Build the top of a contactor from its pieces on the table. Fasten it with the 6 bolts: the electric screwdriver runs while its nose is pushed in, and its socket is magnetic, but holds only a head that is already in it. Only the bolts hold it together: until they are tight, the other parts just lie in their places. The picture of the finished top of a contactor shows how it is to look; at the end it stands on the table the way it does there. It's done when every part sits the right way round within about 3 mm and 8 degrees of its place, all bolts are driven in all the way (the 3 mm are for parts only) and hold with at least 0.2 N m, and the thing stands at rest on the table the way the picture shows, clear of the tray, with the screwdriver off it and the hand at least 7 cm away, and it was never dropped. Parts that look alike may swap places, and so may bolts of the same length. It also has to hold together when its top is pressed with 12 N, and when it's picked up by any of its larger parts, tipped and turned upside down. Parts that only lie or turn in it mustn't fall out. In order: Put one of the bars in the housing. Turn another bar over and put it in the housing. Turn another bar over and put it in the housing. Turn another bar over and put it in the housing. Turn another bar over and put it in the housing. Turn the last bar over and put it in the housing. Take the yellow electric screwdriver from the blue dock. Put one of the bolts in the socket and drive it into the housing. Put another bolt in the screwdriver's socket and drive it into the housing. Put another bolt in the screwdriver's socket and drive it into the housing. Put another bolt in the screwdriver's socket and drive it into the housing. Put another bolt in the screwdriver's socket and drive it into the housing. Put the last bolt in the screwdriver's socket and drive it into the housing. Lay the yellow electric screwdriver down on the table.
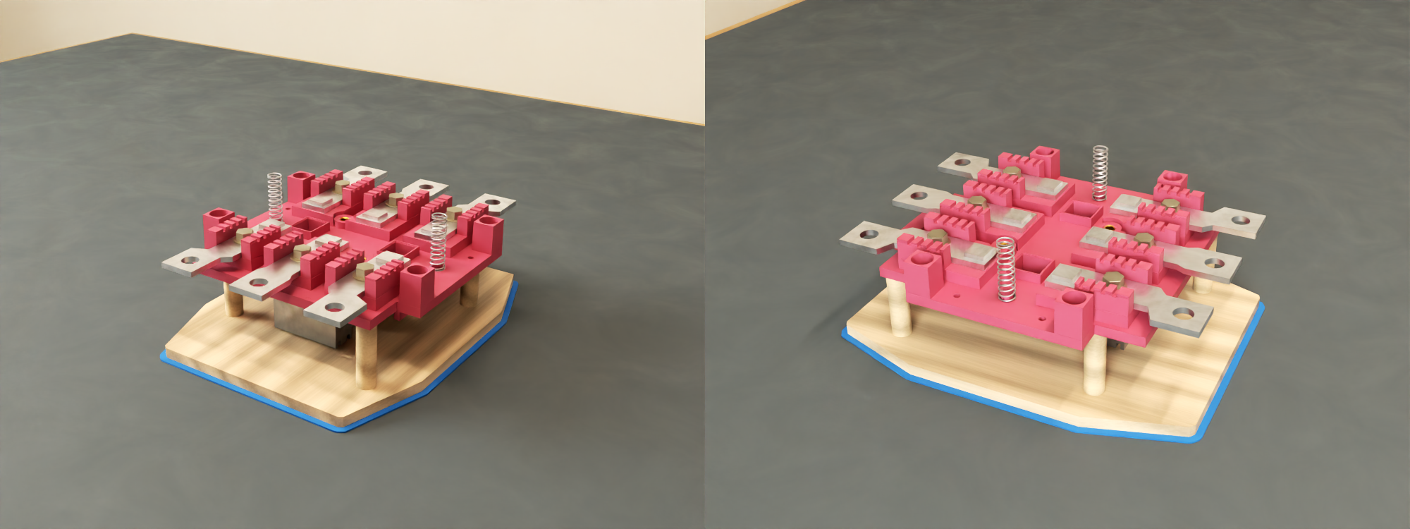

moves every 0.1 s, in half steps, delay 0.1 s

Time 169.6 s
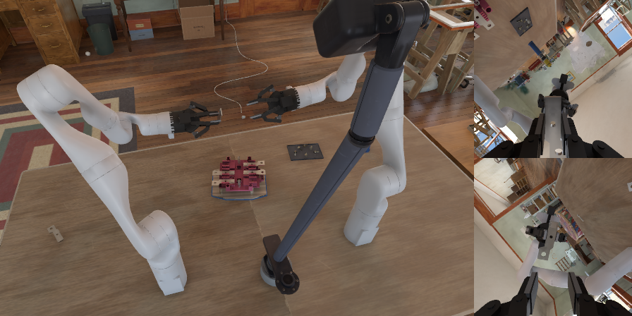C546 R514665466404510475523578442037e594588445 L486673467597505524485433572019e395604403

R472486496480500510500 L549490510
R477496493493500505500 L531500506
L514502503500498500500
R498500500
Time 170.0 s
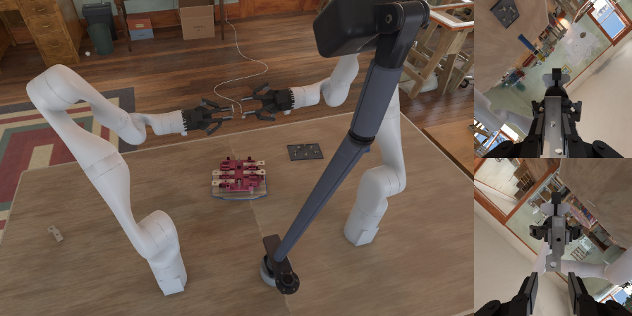C546 R510661466403501475518570431037e591591450 L494671469597500524483429568019e395607408

hold
hold
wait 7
R498500500
R490502498500498500500
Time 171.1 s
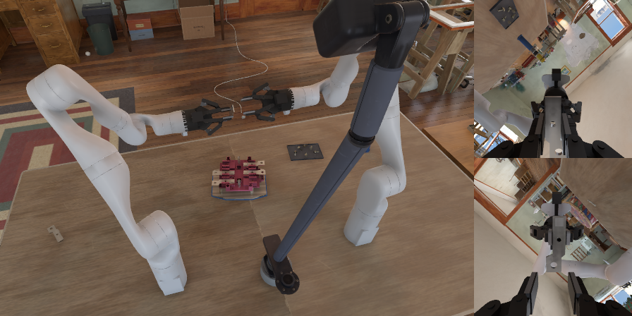C546 R509661466403500475518570431037e591591450 L494671469597500525482429568019e395607408

R483502494
R475502493500496500500
R471500494
R471500494
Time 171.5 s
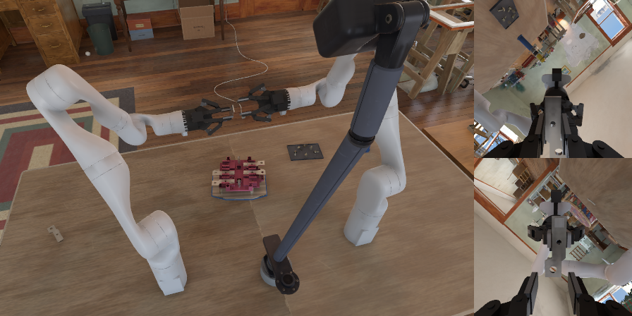C546 R505662465404500473519570432037e590592451 L494671469597500525482429568019e395607408

R477498493
R484500497
R490500498
R496500499
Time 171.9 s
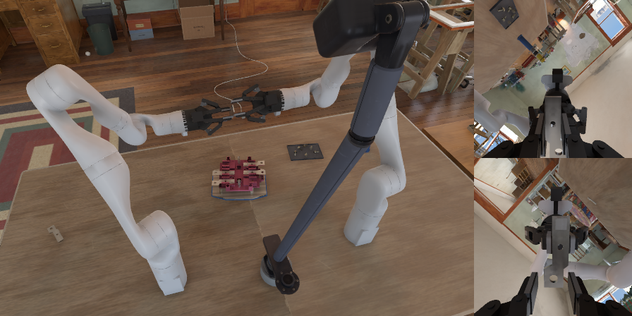C546 R501662464404500473519570432037e587592450 L494671469597500525482429568019e396607408

R498500498
hold
hold
R500500500500500500481
hold
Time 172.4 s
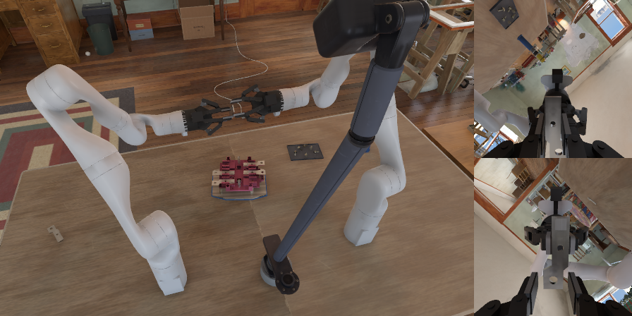C546 R501662463404500473519570432037e587592450 L494671469597500525482429568019e395607408

hold
hold
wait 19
L500500500500500500515
hold
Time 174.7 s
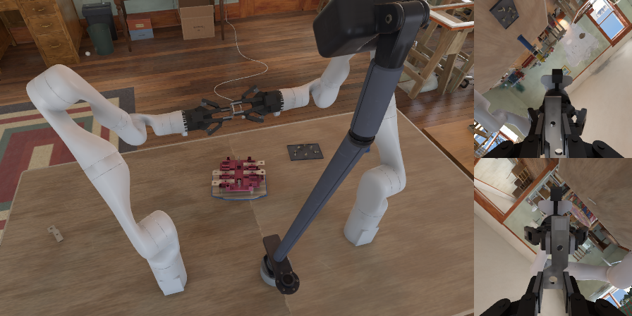C546 R501662463404500473519570432023e587592450 L494671469597500525482429568019e395607408

hold
hold
hold
hold
